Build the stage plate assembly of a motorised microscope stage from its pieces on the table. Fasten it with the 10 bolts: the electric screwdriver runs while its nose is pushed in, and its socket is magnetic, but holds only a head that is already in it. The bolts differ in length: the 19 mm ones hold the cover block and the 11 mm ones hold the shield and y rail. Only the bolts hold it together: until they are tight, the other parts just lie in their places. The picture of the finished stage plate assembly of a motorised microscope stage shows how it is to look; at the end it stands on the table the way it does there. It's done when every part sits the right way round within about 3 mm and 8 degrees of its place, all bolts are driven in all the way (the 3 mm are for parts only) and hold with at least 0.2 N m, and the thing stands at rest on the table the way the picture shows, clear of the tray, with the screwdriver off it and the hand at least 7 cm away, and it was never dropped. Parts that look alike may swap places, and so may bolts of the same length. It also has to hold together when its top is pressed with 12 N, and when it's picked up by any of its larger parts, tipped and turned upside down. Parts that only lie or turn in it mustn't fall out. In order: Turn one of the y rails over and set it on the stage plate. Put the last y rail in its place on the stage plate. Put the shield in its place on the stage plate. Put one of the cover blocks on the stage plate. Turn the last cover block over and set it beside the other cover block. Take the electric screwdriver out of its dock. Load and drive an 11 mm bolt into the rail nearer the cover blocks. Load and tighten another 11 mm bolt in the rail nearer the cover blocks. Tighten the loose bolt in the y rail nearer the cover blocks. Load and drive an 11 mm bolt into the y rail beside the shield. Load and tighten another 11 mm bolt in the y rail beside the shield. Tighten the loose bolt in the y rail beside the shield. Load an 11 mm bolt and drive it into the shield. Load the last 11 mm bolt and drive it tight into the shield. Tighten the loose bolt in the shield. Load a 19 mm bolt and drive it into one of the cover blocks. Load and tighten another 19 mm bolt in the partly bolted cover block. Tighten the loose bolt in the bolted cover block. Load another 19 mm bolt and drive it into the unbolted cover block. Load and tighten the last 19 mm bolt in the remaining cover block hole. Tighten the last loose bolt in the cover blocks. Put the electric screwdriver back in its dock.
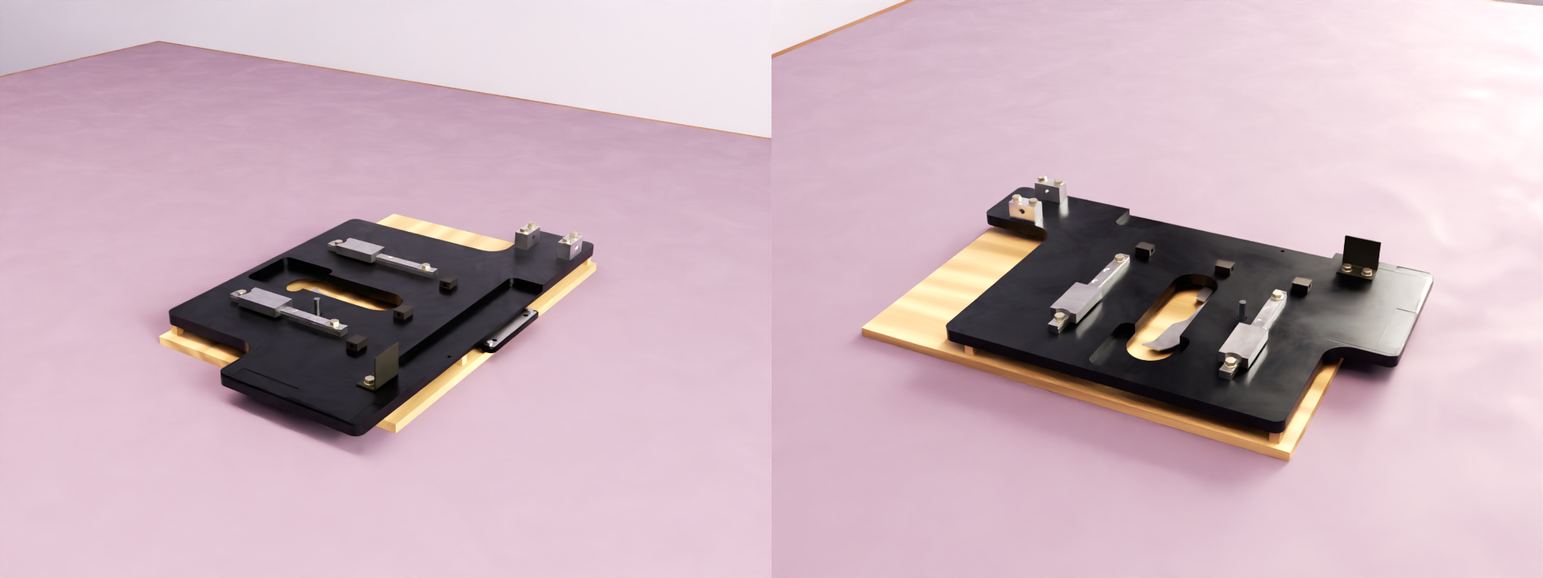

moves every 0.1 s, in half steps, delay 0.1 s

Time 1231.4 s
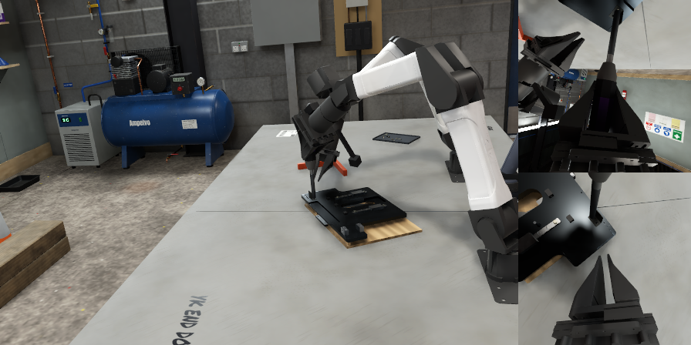C519 R527624584465580452407477529011 L523598568450559563426509433030

hold
hold
hold
hold
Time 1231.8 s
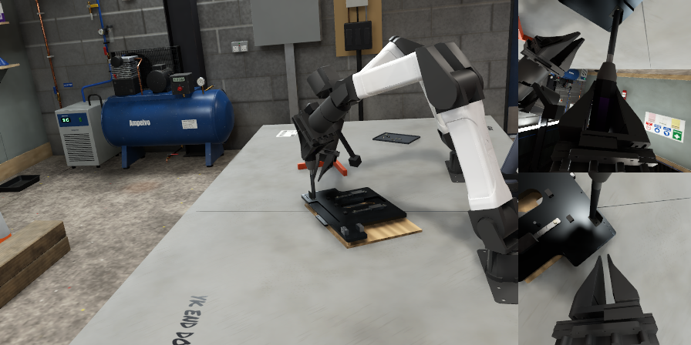C519 R527624584465580452407477529011 L523598568450559563426509433030

hold
hold
hold
hold
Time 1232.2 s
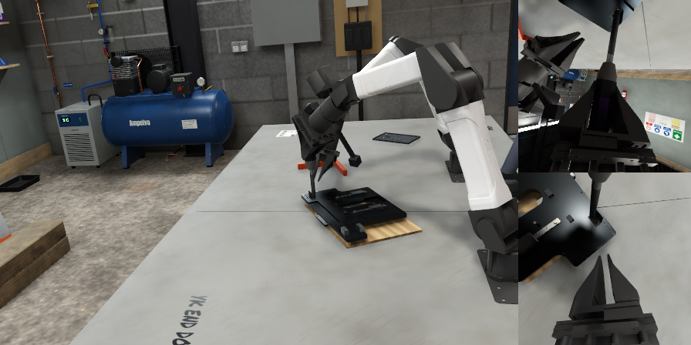C519 R527624584465580452407477529011 L523598568450559563426509433030

hold
hold
hold
hold
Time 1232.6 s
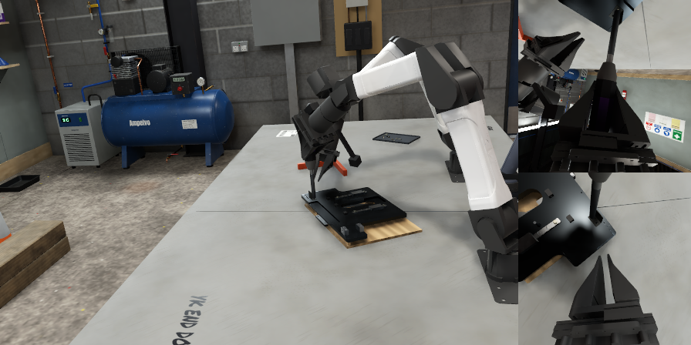C519 R527624584465580452407477529011 L523598568450559563426509433030

hold
hold
hold
hold
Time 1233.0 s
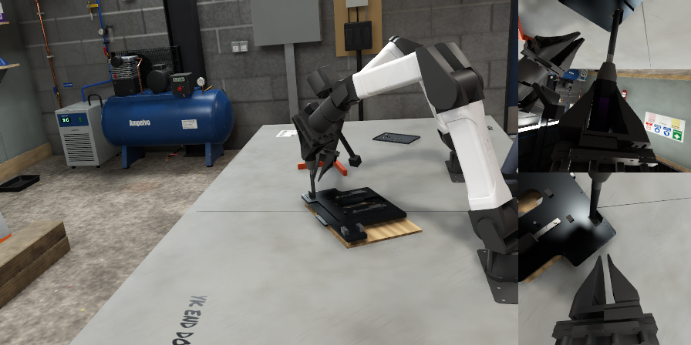C519 R527624584465580452407477529011 L523598568450559563426509433030

hold
hold
hold
hold
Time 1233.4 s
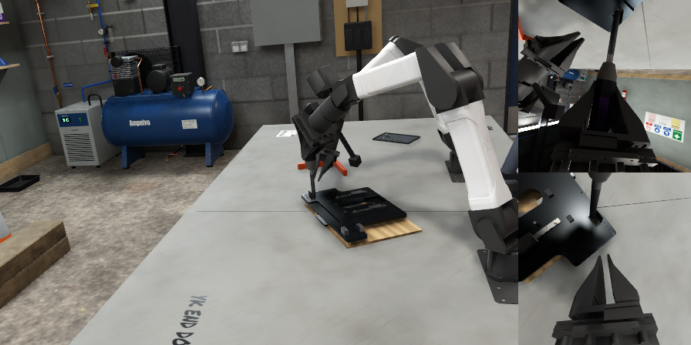C519 R527624584465580452407477529011 L523598568450559563426509433030

hold
hold
hold
hold
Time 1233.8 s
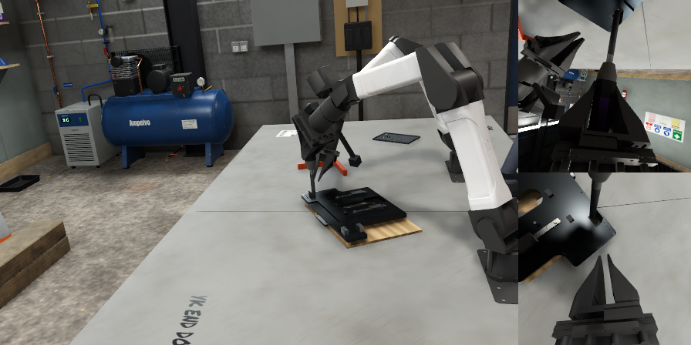C519 R527624584465580452407477529011 L523598568450559563426509433030

hold
hold
hold
hold
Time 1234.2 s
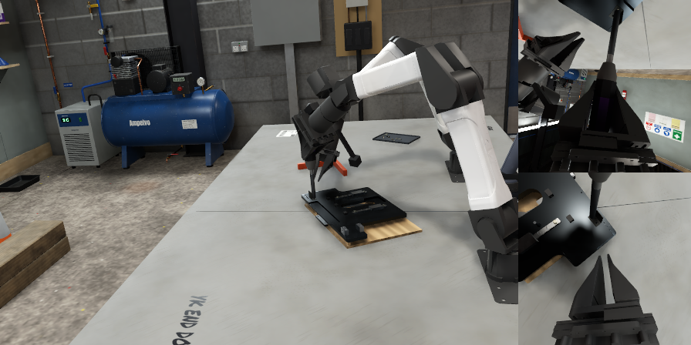C519 R527624584465580452407477529011 L523598568450559563426509433030

hold
hold
hold
hold
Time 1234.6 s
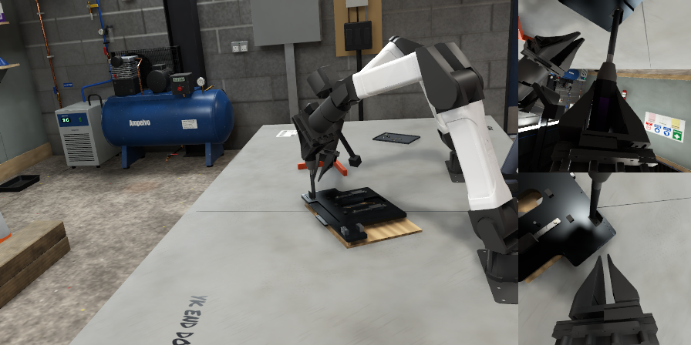C519 R527624584465580452407477529011 L523598568450559563426509433030

hold
hold
hold
hold
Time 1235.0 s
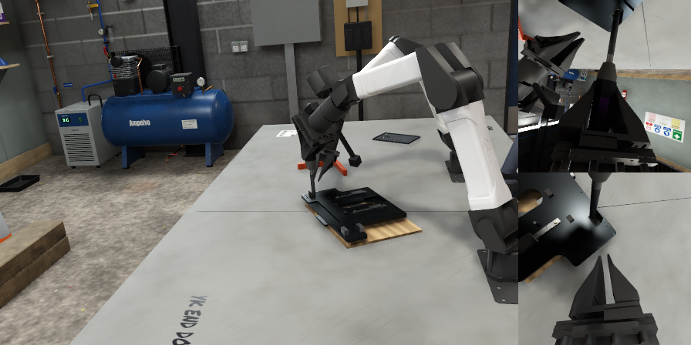C519 R527624584465580452407477529011 L523598568450559563426509433030

hold
hold
hold
hold
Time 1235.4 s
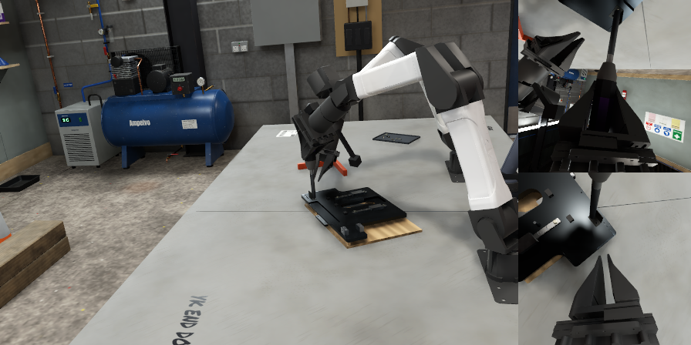C519 R527624584465580452407477529011 L523598568450559563426509433030

hold
hold
hold
hold
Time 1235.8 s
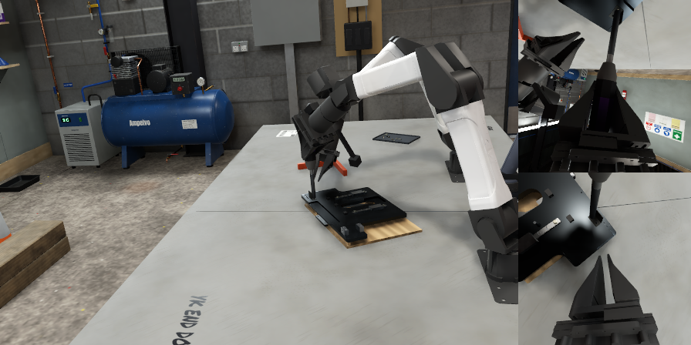C519 R527624584465580452407477529011 L523598568450559563426509433030

hold
hold
hold
hold
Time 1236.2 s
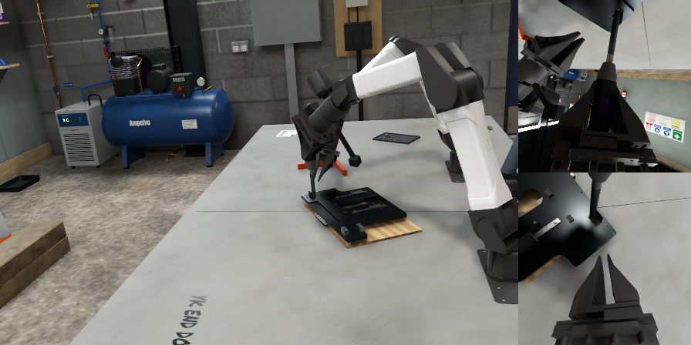C519 R527624584465580452407477529011 L523598568450559563426509433030

hold
hold
hold
hold
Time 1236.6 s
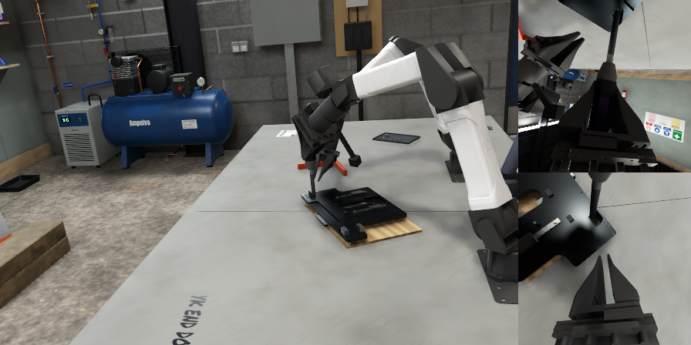C519 R527624584465580452407477529011 L523598568450559563426509433030

hold
hold
hold
hold
